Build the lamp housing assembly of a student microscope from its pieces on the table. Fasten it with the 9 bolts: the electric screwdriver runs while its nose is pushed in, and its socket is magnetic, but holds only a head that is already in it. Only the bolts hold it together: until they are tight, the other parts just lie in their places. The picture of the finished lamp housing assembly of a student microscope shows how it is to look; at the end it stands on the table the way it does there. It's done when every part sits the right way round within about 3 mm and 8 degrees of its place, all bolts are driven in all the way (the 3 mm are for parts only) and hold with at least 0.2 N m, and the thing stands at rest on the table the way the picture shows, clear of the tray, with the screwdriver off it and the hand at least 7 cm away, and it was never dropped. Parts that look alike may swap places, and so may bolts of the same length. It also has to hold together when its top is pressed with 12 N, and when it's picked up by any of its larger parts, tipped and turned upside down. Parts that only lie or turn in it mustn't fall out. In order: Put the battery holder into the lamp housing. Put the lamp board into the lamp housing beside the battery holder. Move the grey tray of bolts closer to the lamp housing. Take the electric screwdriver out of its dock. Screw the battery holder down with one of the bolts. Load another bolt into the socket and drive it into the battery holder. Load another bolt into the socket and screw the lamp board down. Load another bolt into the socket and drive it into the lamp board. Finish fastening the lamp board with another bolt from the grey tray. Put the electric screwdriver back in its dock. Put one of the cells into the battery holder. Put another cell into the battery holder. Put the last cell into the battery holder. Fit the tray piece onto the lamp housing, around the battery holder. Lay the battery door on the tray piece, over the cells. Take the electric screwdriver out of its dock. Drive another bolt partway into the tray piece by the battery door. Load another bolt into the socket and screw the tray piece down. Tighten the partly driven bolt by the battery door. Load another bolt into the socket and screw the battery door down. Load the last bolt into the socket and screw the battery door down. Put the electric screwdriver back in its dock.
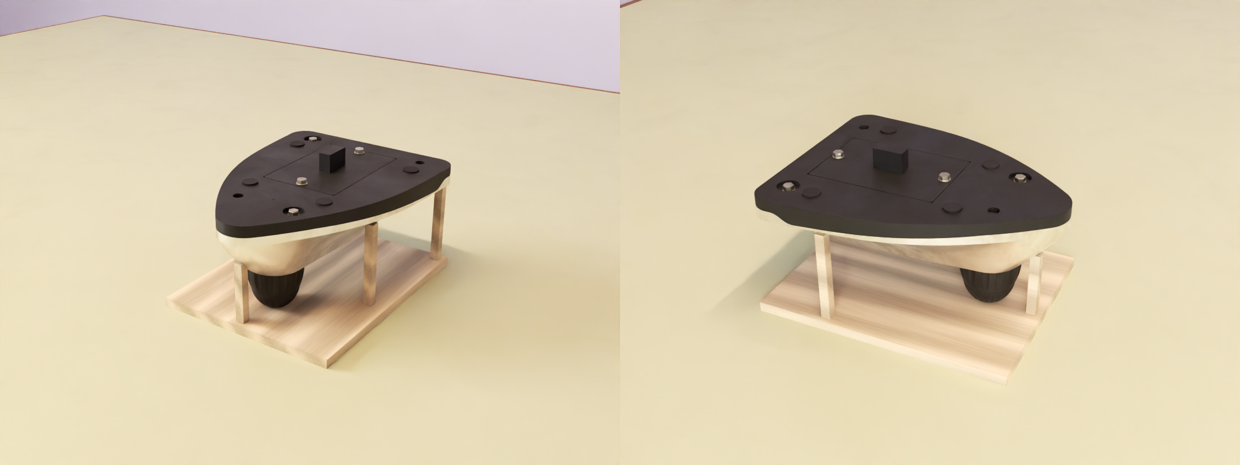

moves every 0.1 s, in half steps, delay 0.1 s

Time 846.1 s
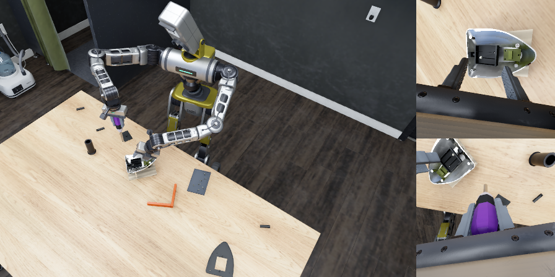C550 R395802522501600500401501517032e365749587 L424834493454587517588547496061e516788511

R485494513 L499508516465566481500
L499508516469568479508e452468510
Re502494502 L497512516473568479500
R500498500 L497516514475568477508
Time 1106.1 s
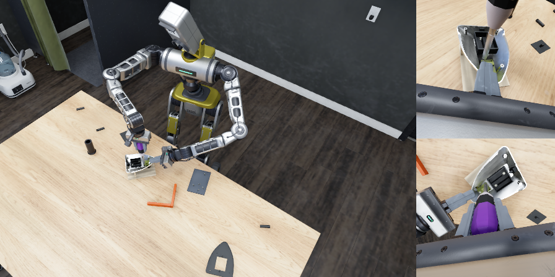C550 R427819495501600501402501518032e389756556 L436843495413549508509500600000e550801516

hold
R500500500
R500500500
R500502500
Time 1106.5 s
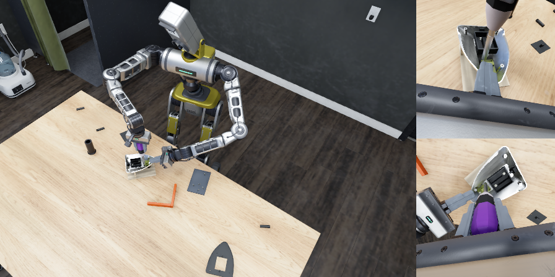C550 R427820495501600501402501518032e389757556 L436843495413549508509500600000e550801516

R500504500
hold
R500500500
hold
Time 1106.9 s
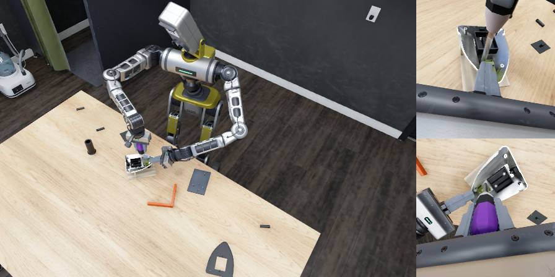C550 R427821495501600501402501518032e389757556 L436843495413549508509500600000e550801516

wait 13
R500500500
R500502502
hold
R500500500
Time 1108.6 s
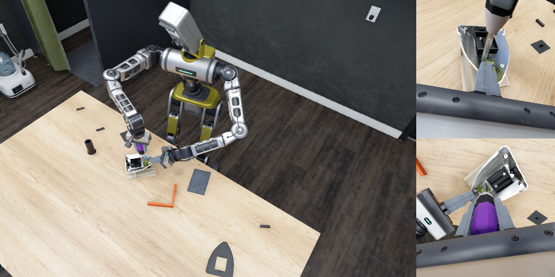C550 R427821495501600501402501518032e389757556 L436843495413549508509500600000e550801516

R500500500
R500502500
hold
R500502500
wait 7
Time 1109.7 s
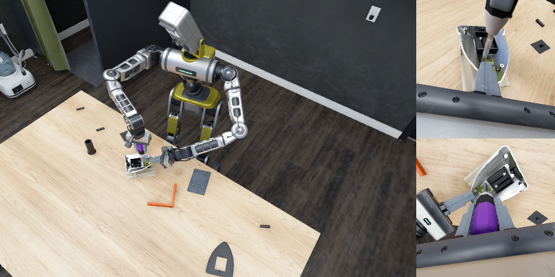C550 R427822495501600501402501518032e389758556 L436843495413549508509500600000e550801516

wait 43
R500504500
R500508500
R500510500
R500512500
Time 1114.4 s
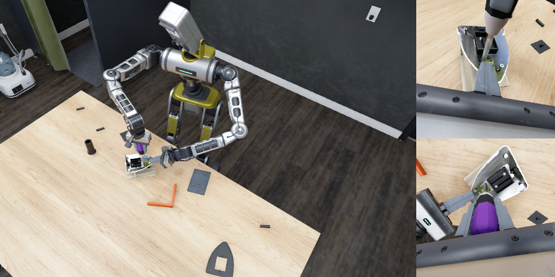C550 R427822495501600501402501518032e389758556 L436843495413549508509500600000e550801516

hold
R500510500
hold
hold
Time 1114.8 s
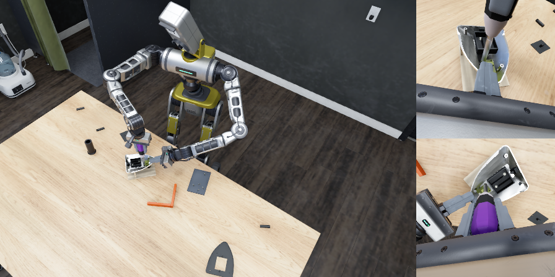C550 R427823495501600501402501518032e389758556 L436843495413549508509500600000e550801516

hold
hold
hold
hold
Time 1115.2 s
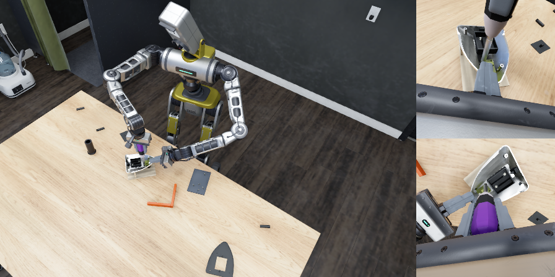C550 R427823495501600501402501518032e389758556 L436843495413549508509500600000e550801516

R498510500
hold
hold
hold
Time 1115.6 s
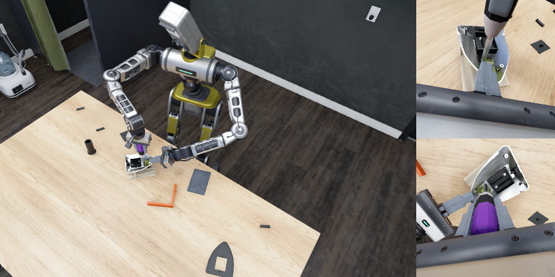C550 R427823495501600501402501518032e389758556 L436843495413549508509500600000e550801516

R500508500
Re502496500
hold
hold
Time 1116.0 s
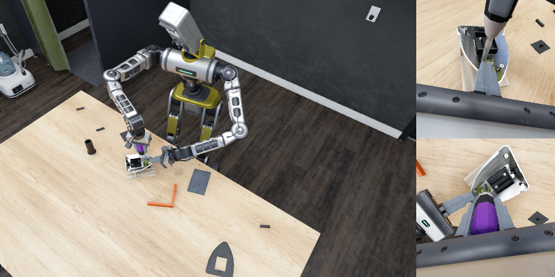C550 R427823495501600501402501518032e389758556 L436843495413549508509500600000e550802515

R500508500
hold
hold
hold
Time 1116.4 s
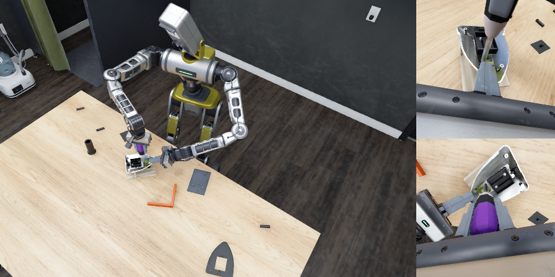C550 R427823495501600501402501518032e389758556 L436843495413549508509500600000e550802515

hold
hold
hold
hold
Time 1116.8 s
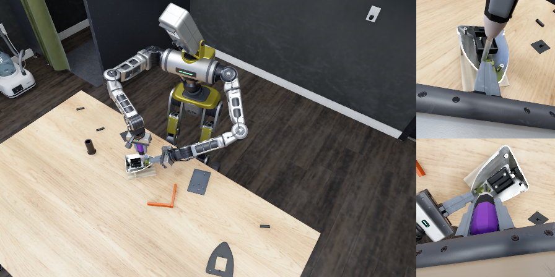C550 R427823495501600501402501518032e390758556 L436843495413549508509500600000e550802515

hold
hold
hold
hold
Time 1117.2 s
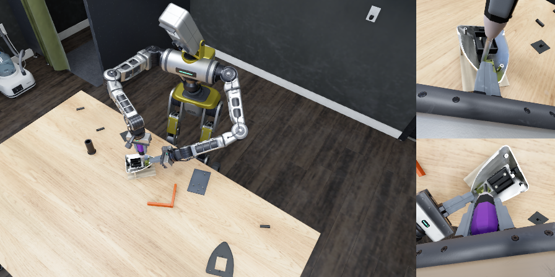C550 R427823495501600501402501518032e390758556 L436843495413549508509500600000e550802515

hold
hold
R500508500
hold
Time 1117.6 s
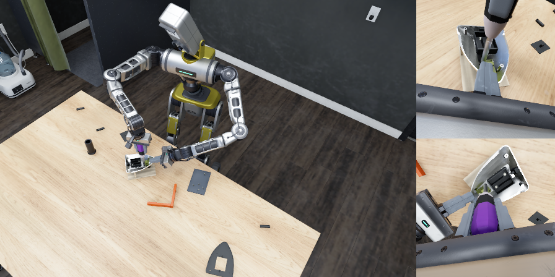C550 R427823495501600501402501518032e390758556 L436843495413549508509500600000e550802515

R500510500
hold
hold
hold
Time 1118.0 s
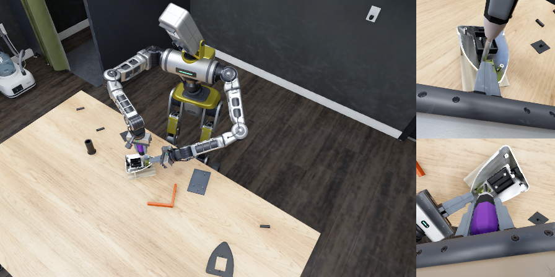C550 R427824495501600501402501518032e390758556 L436843495413549508509500600000e550802515

hold
hold
R498508500
hold
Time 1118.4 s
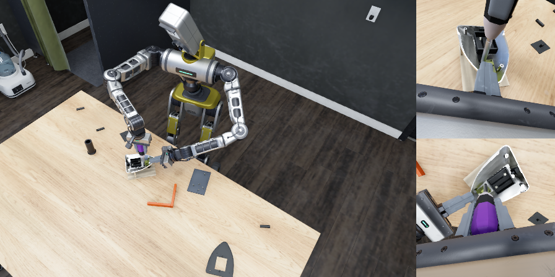C550 R427824495501600501402501518032e390758556 L436843495413549508509500600000e550802515

hold
hold
hold
hold
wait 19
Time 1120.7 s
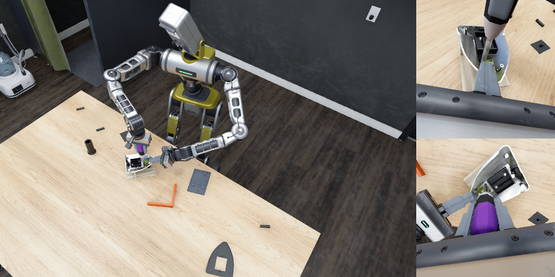C550 R427824495501600501402501518032e389758556 L436843495413549508509500600000e550802515

hold
hold
hold
hold
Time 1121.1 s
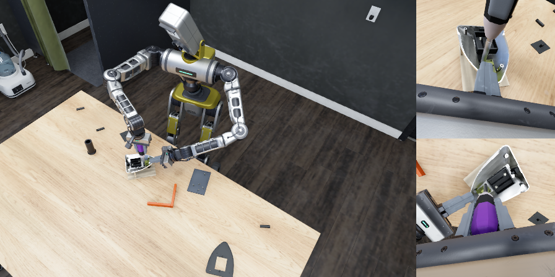C550 R427824495501600501402501518032e389758556 L436843495413549508509500600000e550802515

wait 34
L500502498
L500506498
R500506500 L502510498
R500504500 L502512498
R500502500 L500512498
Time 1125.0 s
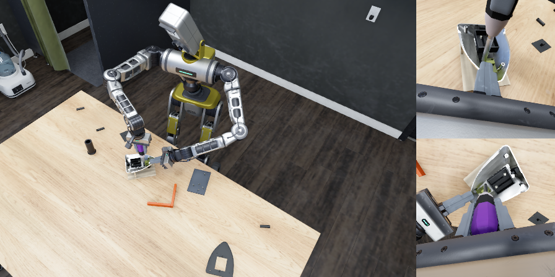C550 R427823495501600501402501518032e389758556 L437845495413549508509500600000e550802516

R500502500 L500510500
R500500500 L502512500
R500498500 L502514500
R498496500
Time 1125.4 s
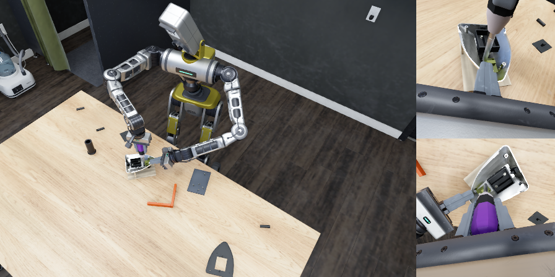C550 R427823495501600500402501518032e389758556 L437845495413548507509500600000e550803516

R498488500
R500476500
R500464500
R502460498
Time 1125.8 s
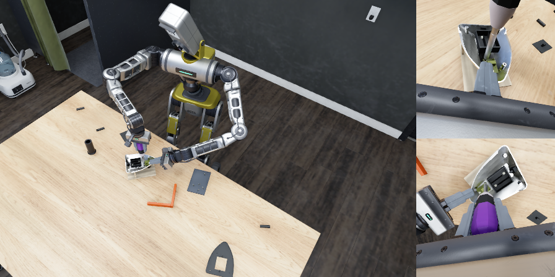C550 R427820496501600501402501518032e389757556 L436845494412548507509501600000e550804516

R506454498
R516446501 L504512502
R532442507 L506506502
R550444510e522466493 L508496502
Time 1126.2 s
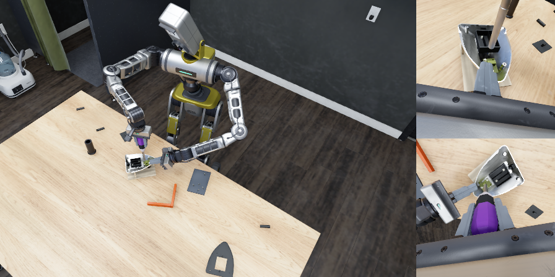C550 R429809496501600501402501518032e390752556 L437845495413548507509500600000e550804516

R567456511 L512484499
R579474515 L514470497500500498500
R579494515 L526472493502498490500
R569512513 L544484488505496482500
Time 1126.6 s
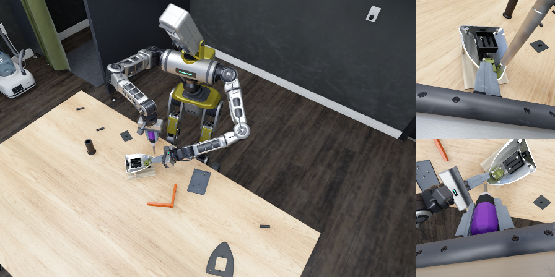C550 R445801499501600501402501518032e396747554 L439841494414550508509500600000e553801515

R550520510 L565502481511492470500
R530518507e514502491 L583516475512486459500e531444485
R514512503 L595524470512484453500
L605530468514482449514
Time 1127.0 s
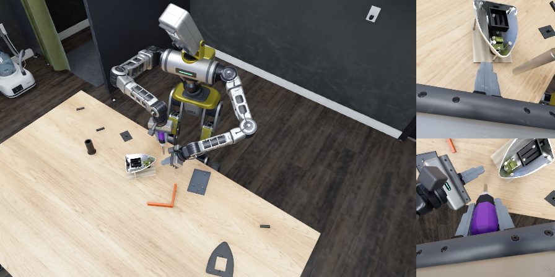C550 R454805501501600501402501518032e402748550 L455842490428570506499491600000e560790512

L609530465512478447508
L609528465510476448500e512460494
L587522472506482458500
L553514482503488472500
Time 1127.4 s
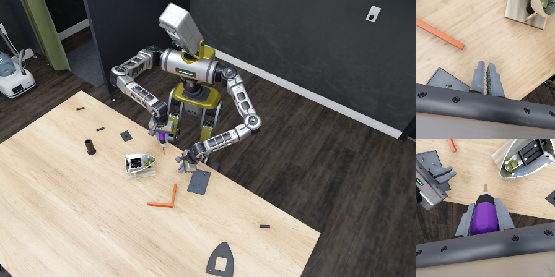C550 R455806501501600501402501518032e402748550 L476848483455589504480486597006e564781511

L534510489501492482500
L526508493501494486500
L524506493499496486500e500540510
L528506491499494486500e501580526
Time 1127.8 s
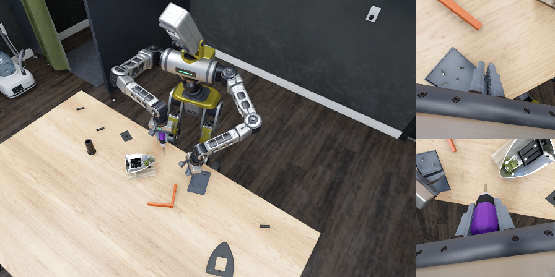C550 R454806501501600501402501518032e402747550 L486850480472596502471489595006e564779510

L534510491501492486500e499576528
L543510486501490480500e491564524
L561516479499486470500e483562525
L567516479499484468500e483548521
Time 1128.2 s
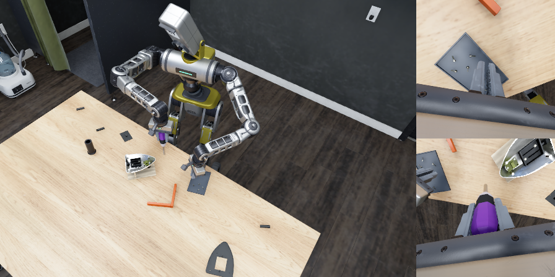C550 R454806501501600501402501518032e402748550 L493852478482598502465492593006e564795515

L551512486499486476500e487528513
L528506491499492486500
hold
L502500500
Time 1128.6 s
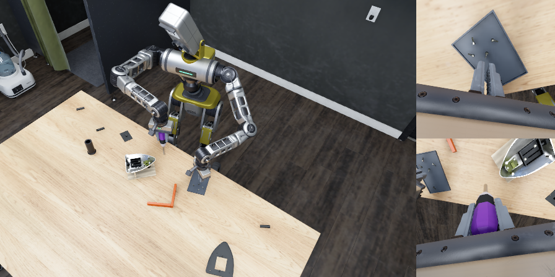C550 R454806501501600501402501518032e402747550 L505854474500600501454500589006e561802519

hold
hold
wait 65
L500508500
L500520500
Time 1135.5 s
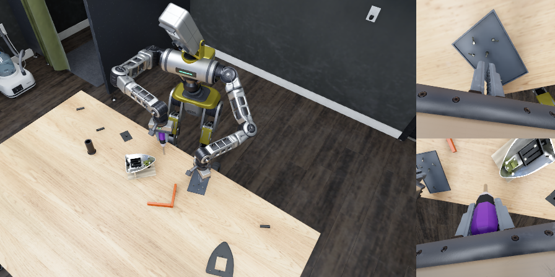C550 R454806501501600501402501518032e402748550 L505854474500600501455500589006e561801518

L500534500498500500500
L500542500
L500534500
L500518500
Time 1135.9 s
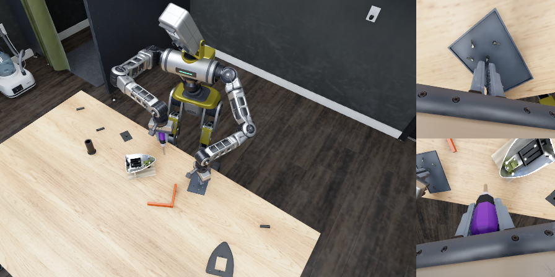C550 R454806501501600501402501518032e402748550 L505861474500600500455500589006e561804520

L500508498
L500504500
L500502500
hold
L500502500500500500497
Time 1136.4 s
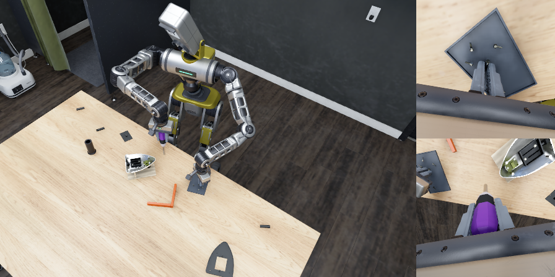C550 R454806501501600501402501518032e402748550 L505864474500600500455500589006e560805520

hold
hold
hold
hold
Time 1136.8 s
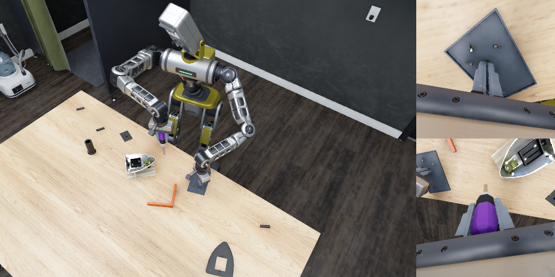C550 R454806501501600501402501518032e402748550 L504864474500600500455500589002e560805520

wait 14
L502498500
L502494500
L500486500
L498478500500500502500
L490474504500502508500
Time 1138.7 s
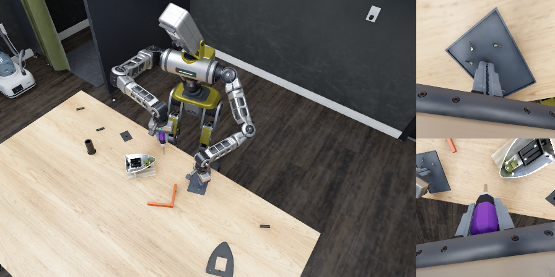C550 R454806501501600501402501518032e402748550 L505862474500600500455500589002e560804520

L480476511501506514500
L463482520499510528500
L445486526498514540500
L433486535496516550500
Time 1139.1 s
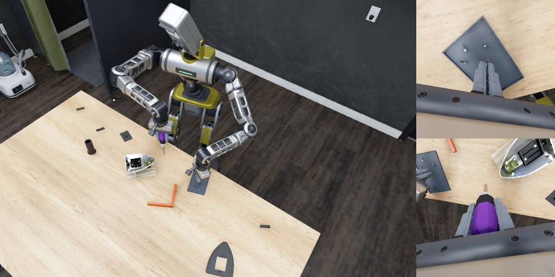C550 R454806501501600501402501518032e402748550 L501858476492600500458497591002e563804521

L426486539494518558500
L424486541493518560500
L424486541491518560500
L422484541489516561500
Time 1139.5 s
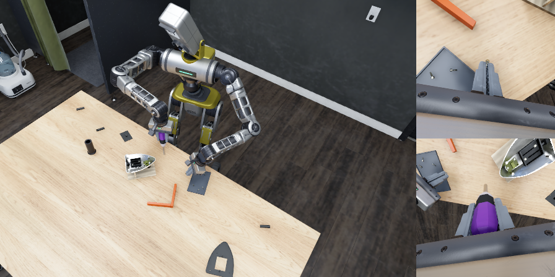C550 R454806501501600501402501518032e402748550 L484854485449586500476486596002e569810529

L424482541487514561500
L428482541485514561500
L432482541485512561500
L437482537484508555500
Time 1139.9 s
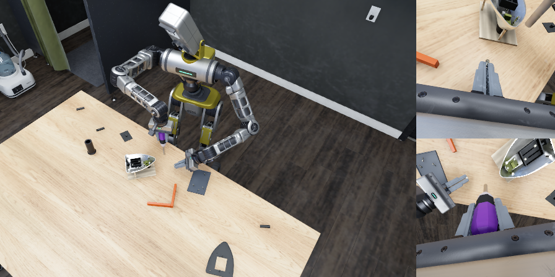C550 R454806501501600501402501518032e402748550 L469851493419559500492488599002e568819540

L447484530486506547500
L463488522489504534500
L477492515493502520500
L488496508496500510500
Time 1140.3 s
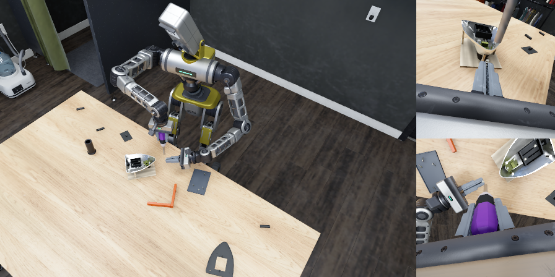C550 R454806501501600501402501518032e402748550 L456847500403524501500497600002e560829551

L496498502
hold
hold
hold
hold
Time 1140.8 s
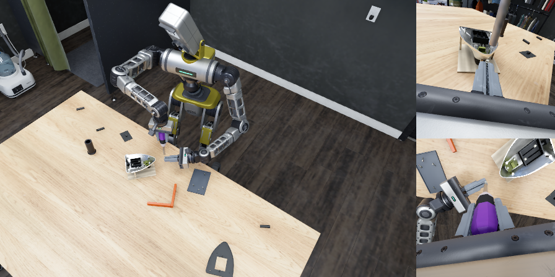C550 R454806501501600501402501518032e402748550 L454846501401517500500500600002e558830553

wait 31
R500500500
R500508500
R500518500
R498528500
R498530502
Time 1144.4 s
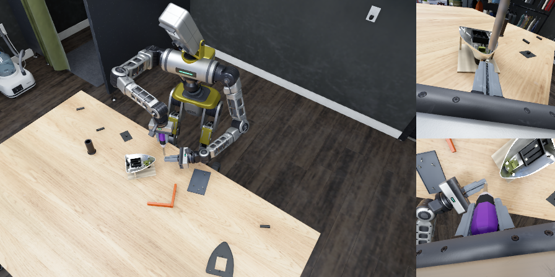C550 R454807501501600501402501518032e402749550 L454846501402517501500500600002e558830553

R500524502
R500518500 L500498500
R500514500
R500514500
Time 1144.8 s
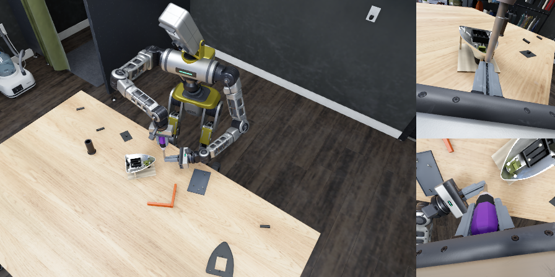C550 R454813501501600501402501518032e401752550 L454847501402518501500500600002e558830553

R500512500 L498494500498500504500
L498492500498500508500
L498490500499500518500
L498494500501500524500
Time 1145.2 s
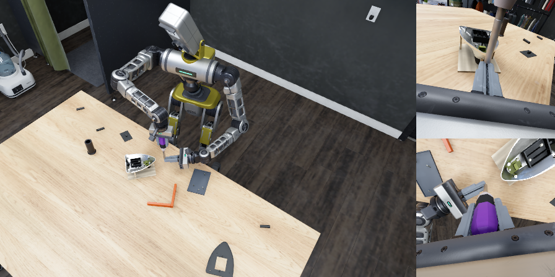C550 R454815501501600501402501518032e402752549 L454847501401516500500500600002e558830553

L496494500501500522500
L496494500499500516500
L498494502500500510500
L500494502500500504509
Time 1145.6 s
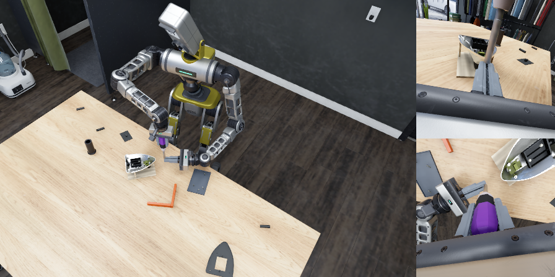C550 R454815501501600501402501518032e401752549 L454846501400503500500500600002e552833557

hold
hold
R500502500
R498500500 L498496500
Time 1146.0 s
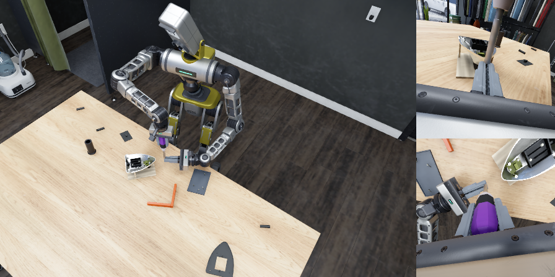C550 R454815501501600501402501517032e401752549 L454846501400501500500500600003e552833557

R500502502 L500498500
hold
hold
hold
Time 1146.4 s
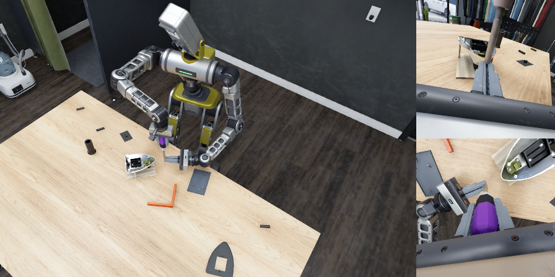C550 R454814501501600501402501518032e401752549 L454846501400501500500500600002e552833557

hold
hold
hold
hold
hold
hold
L500496500
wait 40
L500498500500500502514
L500498500500500502508
hold
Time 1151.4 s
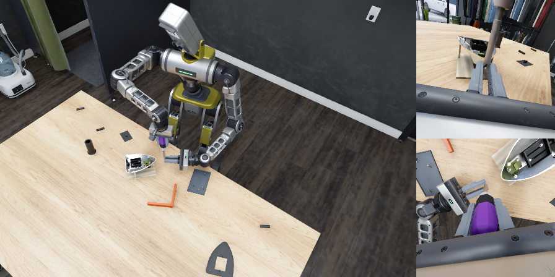C550 R454814501501600501402501518032e401752549 L454846501400501500500500600010e552833557

hold
L500502500500500500497
L500502500500500500509
R500498500
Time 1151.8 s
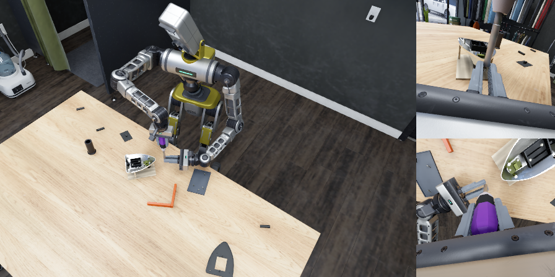C550 R454815501501600500402501518032e401752549 L454846501400500501501500600010e552833557

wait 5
R500496500
R500490500
R500484500 L504502500
R500478502 L510502502
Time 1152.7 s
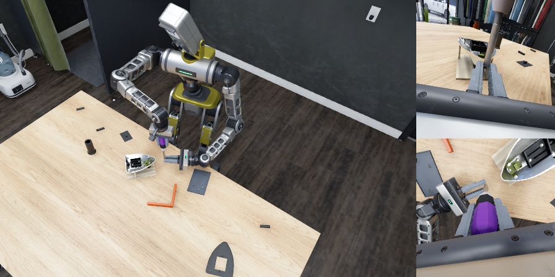C550 R454815501501600501402501518032e401752549 L454846501400500501501500600011e552833557

R494470502 L516502501
R484462499 L516496501
R468458499e483476515 L508486502500500496500
R446456500 L494474504500502490500
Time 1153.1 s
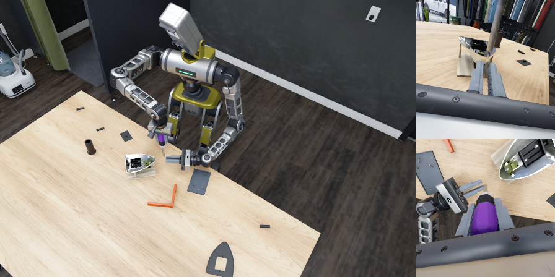C550 R453809501501600501402501518032e400750550 L456846501400500500500500600010e554833558

R430468501 L474462507497504482497
R418488499 L450454512497504474500
R418512497 L431460517499506466500
R430534499e465514521 L421476521498506460504
